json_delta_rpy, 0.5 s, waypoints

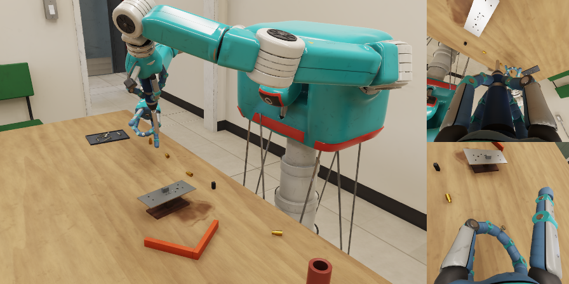R 417 -270 868, 41 59 -69, 64 -73 -24, 0, tips 0 -5 111, 85 0 118, 0 7 112, -75 0 122. L 487 -59 1070, -28 -41 -87, 96 -6 -28, 24, tips 0 17 122, 19 0 122, 0 -20 122, -19 0 122. Base. Camera 860 783 1315, -51 -77 -38, -83 55 1

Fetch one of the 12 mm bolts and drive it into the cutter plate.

{"right": {"position": {"x": 2.7, "y": 85.0, "z": -1.8}, "rotation": {"roll": 6.8, "pitch": -10.5, "yaw": 2.6}, "thumb": {"thumb_x": 0.0, "thumb_y": 5.2, "thumb_z": -4.3}, "index": {"index_x": 0.3, "index_y": 0.0, "index_z": -0.6}, "middle": {"middle_x": 0.0, "middle_y": -10.0, "middle_z": -7.9}, "ring": {"ring_x": -0.1, "ring_y": 0.0, "ring_z": -0.1}}, "left": {"position": {"x": -0.2, "y": 0.1, "z": 0.9}, "grip": 0.07, "thumb": {"thumb_x": -1.0, "thumb_y": -25.2, "thumb_z": -16.2}, "index": {"index_x": -35.0, "index_y": -4.0, "index_z": -26.0}, "middle": {"middle_x": -3.0, "middle_y": 41.0, "middle_z": -40.0}, "ring": {"ring_x": 40.0, "ring_y": -3.0, "ring_z": -36.0}}, "base": {"forward": 0.2, "left": 0.0, "turn_left": 0.0}}
